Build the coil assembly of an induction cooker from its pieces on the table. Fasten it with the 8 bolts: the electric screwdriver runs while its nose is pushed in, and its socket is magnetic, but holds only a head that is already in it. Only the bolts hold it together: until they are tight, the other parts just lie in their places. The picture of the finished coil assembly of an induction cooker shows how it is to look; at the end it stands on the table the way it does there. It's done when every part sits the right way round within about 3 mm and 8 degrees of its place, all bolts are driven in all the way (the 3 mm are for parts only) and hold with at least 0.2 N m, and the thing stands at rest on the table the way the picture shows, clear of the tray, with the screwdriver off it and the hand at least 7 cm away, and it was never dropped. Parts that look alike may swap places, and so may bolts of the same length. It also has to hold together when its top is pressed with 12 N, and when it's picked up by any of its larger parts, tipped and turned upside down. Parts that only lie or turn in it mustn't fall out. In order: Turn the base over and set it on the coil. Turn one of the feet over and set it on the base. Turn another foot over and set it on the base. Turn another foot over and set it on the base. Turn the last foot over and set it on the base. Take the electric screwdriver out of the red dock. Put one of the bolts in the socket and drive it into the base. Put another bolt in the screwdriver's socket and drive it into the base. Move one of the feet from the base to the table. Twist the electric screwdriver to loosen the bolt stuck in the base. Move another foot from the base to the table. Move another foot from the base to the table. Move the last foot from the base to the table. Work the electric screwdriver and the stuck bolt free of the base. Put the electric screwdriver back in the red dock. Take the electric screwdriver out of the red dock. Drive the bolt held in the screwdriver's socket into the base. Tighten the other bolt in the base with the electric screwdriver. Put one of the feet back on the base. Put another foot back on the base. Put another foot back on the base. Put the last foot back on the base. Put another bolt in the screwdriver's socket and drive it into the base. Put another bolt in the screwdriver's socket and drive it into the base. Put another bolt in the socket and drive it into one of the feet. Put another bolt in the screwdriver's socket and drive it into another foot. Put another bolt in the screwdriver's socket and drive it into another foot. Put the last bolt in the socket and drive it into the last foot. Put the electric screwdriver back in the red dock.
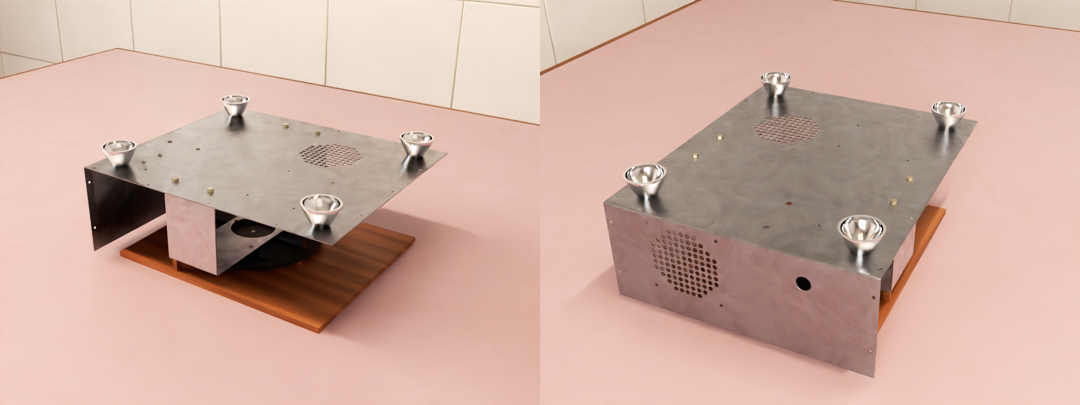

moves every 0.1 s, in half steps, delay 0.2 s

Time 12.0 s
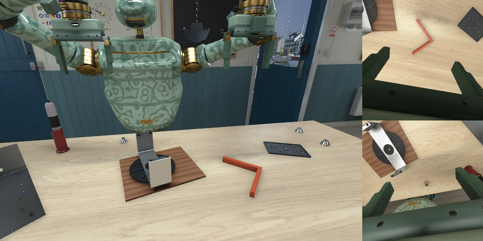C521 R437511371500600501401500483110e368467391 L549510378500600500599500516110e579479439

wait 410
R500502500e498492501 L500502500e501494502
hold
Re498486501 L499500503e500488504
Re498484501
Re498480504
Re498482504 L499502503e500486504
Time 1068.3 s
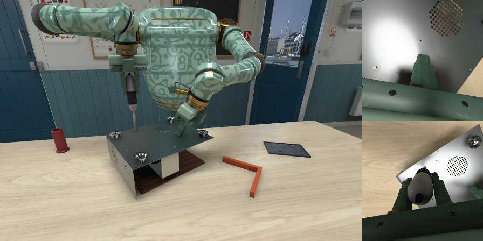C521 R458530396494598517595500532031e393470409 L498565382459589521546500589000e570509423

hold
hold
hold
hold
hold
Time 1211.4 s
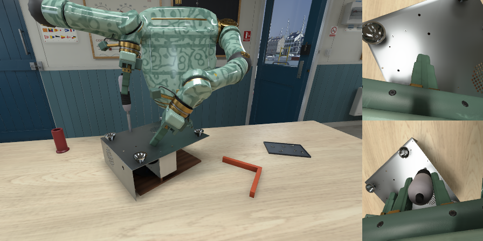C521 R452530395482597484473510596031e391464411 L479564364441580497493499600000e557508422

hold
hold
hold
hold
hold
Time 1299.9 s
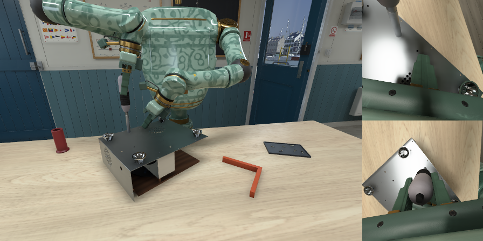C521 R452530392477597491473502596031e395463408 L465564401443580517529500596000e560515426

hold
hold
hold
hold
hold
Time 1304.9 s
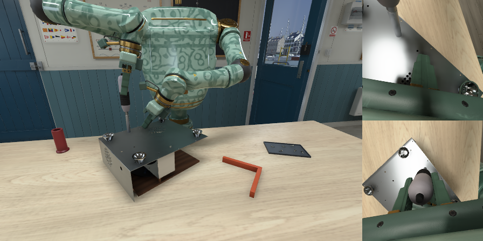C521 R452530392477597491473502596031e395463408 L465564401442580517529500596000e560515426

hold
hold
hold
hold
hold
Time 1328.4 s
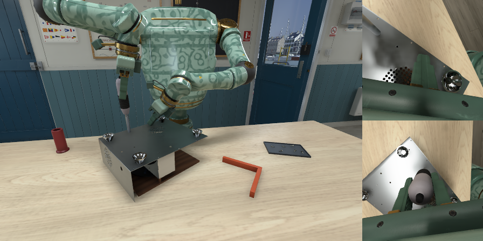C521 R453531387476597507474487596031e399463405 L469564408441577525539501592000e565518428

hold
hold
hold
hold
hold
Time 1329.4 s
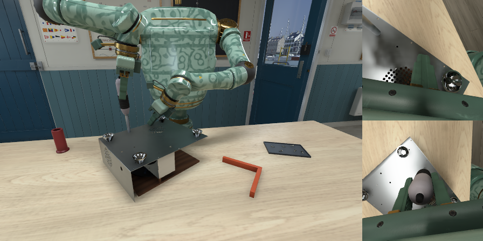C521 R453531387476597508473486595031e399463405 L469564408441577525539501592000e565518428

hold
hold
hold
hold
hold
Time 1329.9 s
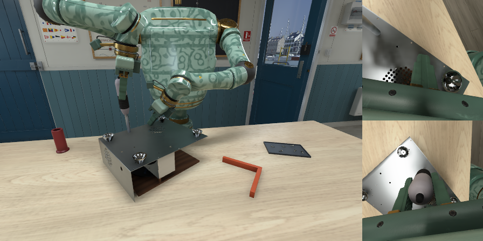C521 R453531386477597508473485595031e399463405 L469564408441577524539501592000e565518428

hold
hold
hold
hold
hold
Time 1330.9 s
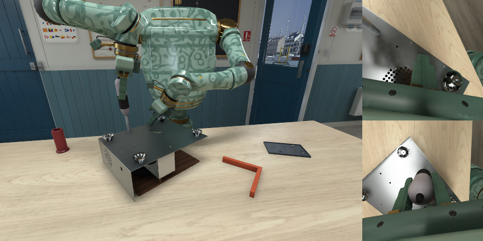C521 R453531386477597509473485595031e399463405 L469564408441577524539501592000e565518428

hold
hold
hold
hold
hold
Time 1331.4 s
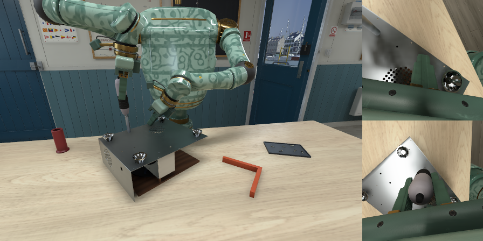C521 R453531386477597509473485595031e399463405 L469564408441577524539501592000e565518428

hold
hold
hold
hold
hold
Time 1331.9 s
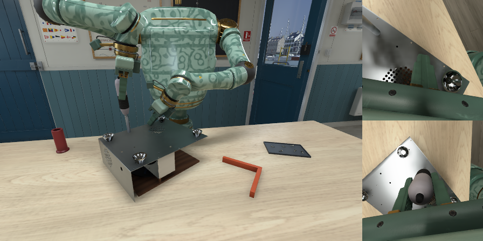C521 R453531386477597509473485595031e399463405 L469564408441577524539501592000e565518428

hold
hold
R502516485507498503500
hold
hold
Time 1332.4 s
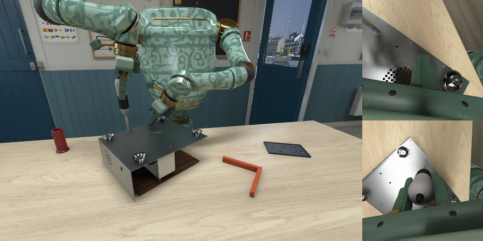C521 R452531386477597509473485595031e399464405 L469564408441577524539501592000e565518428

hold
hold
R502514487504498502500
R500514488503498501500
R498514489503496501500
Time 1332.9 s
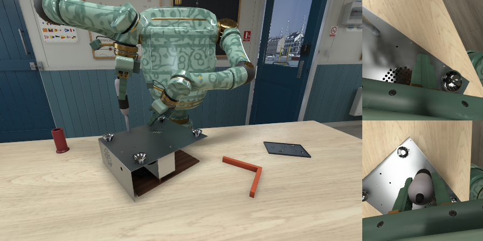C521 R452531386477597508473486595031e399463406 L469564408441577524539501592000e565518428

R498514489500498500500 L500518500
R498514492
R498514492500498500500
R497512490500498500500
R497512490500498500500
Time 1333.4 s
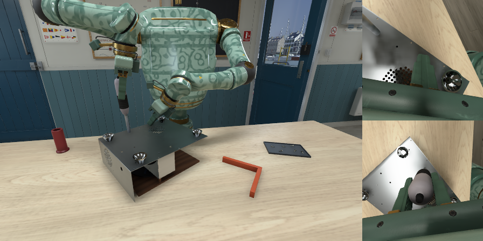C521 R452531387478597506472488595031e397464407 L469564408441577525539500592000e565518428

R497512490 L500518500
hold
hold
hold
hold
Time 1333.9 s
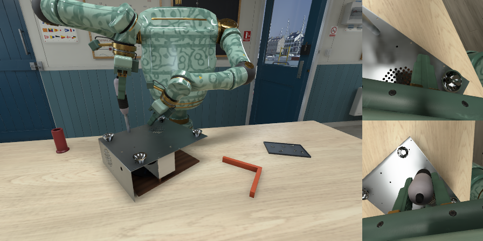C521 R452531387479598506472488595031e396464407 L469564408441577525539500592000e565518428

hold
hold
hold
hold
hold
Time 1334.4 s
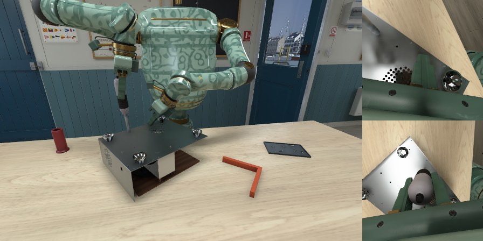C521 R452531387479598506472489595031e396464407 L469564408441577525539500592000e565518428

hold
hold
R497510490498500501500
R496508493
R496506493497498499500
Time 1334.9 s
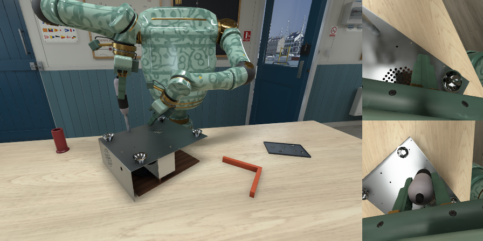C521 R451531387480598505472489595031e396464407 L469564408441577525539500592000e565518428

R497502495496498500500
R495502496496500500500
R496502498496500498500
hold
hold
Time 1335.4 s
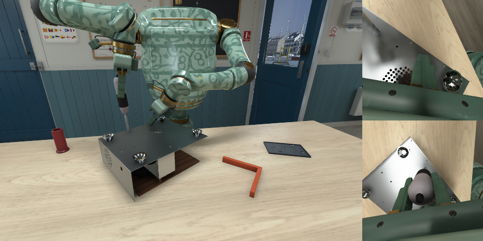C521 R451530388481598503472492596031e394463409 L469564408441577525539500592000e565518428

hold
hold
hold
hold
hold
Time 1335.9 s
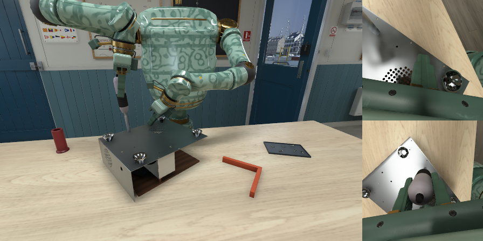C521 R451530388481598503472492596031e394463409 L469564408441577525539500592000e565518428

hold
hold
hold
R498504497498500501500
R499502498
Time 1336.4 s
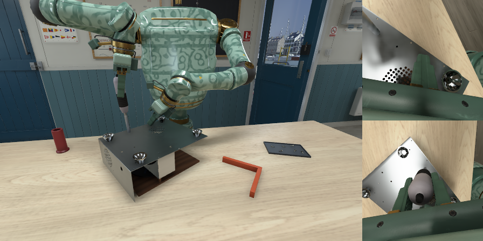C521 R451530388481598502472492596031e394463409 L469564408441577525539500592000e565518428

R499502498498500501500
R497500499498500501500
R497498499497500502500
R498496501
hold
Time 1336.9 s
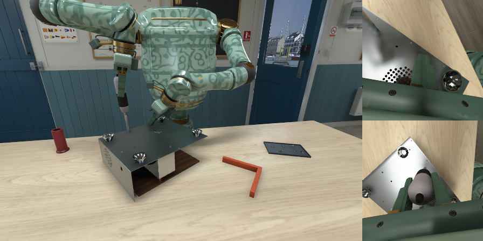C521 R451530389480598501472494596031e394463409 L469564408441577526540500592000e565518428

hold
hold
hold
hold
hold
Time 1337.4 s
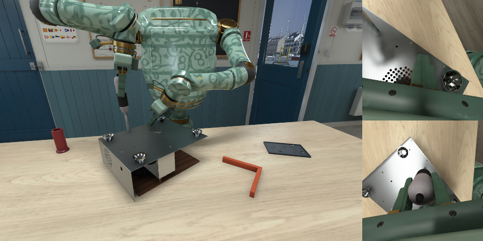C521 R451530389480598501472494596031e394463409 L469564408441577526540500592000e565518428

hold
hold
hold
R499498498
hold
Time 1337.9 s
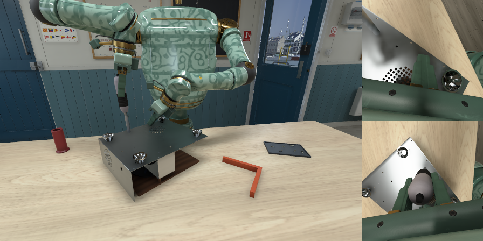C521 R451530389480598501472494596031e393463409 L469564408441577526540500592000e565518428

R499498498498500501500 L498516501
R500500500
hold
hold
R497502499
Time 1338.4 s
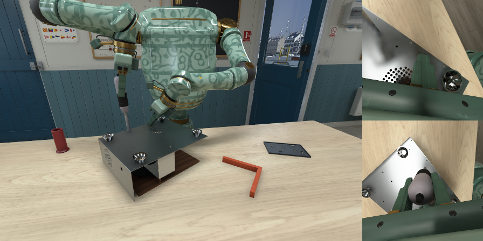C521 R451530389480598500472494596031e394463409 L469564408441577526540500592000e565518428

hold
hold
hold
hold
hold
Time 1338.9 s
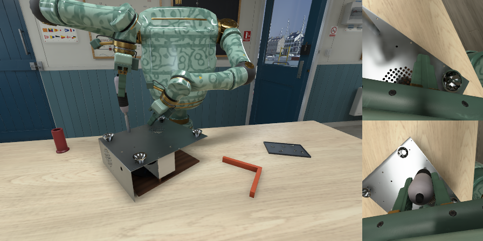C521 R451530389480598500472494596031e394463409 L469564408441577525540500592000e565518428

hold
hold
hold
hold
hold
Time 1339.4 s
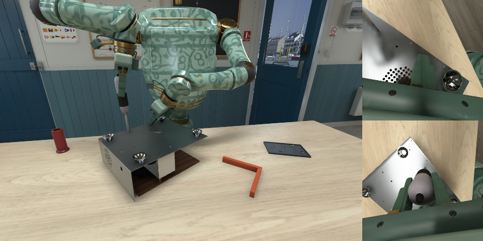C521 R451530389480598500472494596031e394463409 L469564408441577525540500592000e565518428

hold
hold
hold
hold
hold
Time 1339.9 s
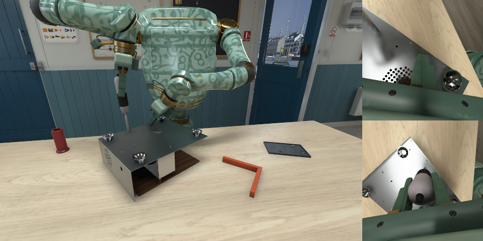C521 R451530389480598500472494596031e394463409 L469564408441577525540500592000e565518428

hold
hold
hold
hold
hold
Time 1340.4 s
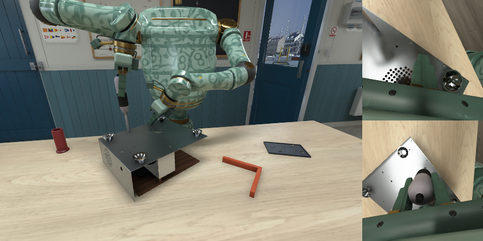C521 R451530389480598500472494596031e394463409 L469564408441577525540500592000e565518428

hold
hold
hold
hold
hold
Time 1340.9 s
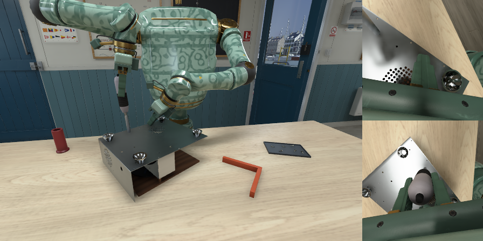C521 R451530389480598500472494596031e394463409 L469564408441577525540500592000e565518428

hold
hold
hold
hold
hold
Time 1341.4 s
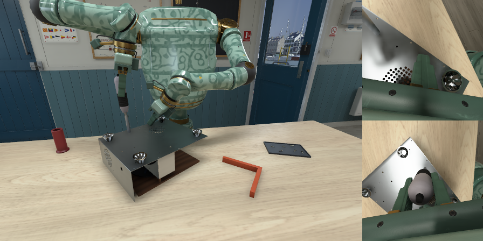C521 R451530389480598500472494596031e394463409 L469564408441577525540500592000e565518428

hold
hold
hold
hold
hold
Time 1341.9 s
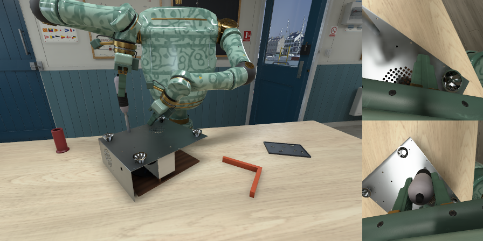C521 R451530389480598500472494596031e394463409 L469564408441577525540500592000e565518428

hold
hold
hold
hold
hold
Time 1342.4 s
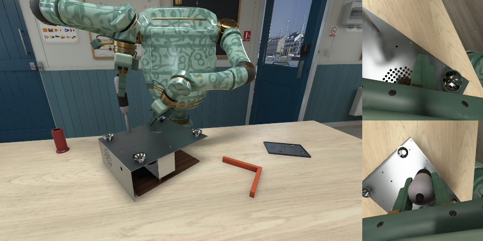C521 R451530389480598500472494596031e394463409 L469564408441577525540500592000e565518428

hold
hold
hold
hold
hold
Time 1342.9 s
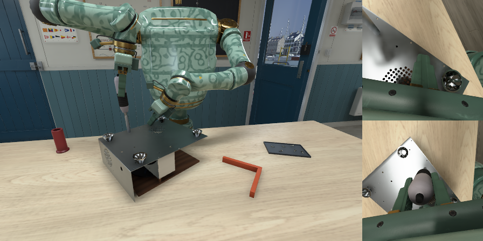C521 R451530389480598500472494596031e394463409 L469564408441577525540500592000e565518428

hold
hold
hold
hold
hold
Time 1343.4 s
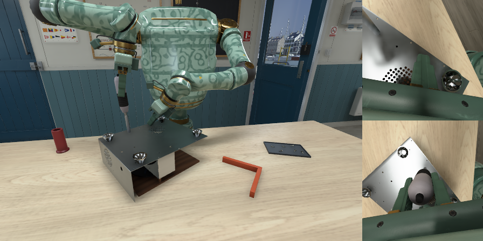C521 R451530389480598500472494596031e394463409 L469564408441577525540500592000e565518428

hold
hold
hold
hold
hold
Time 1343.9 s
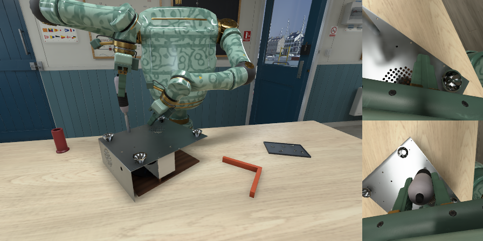C521 R451530389480598500472494596031e394463409 L469564408441577525540500592000e565518428

hold
hold
hold
hold
hold
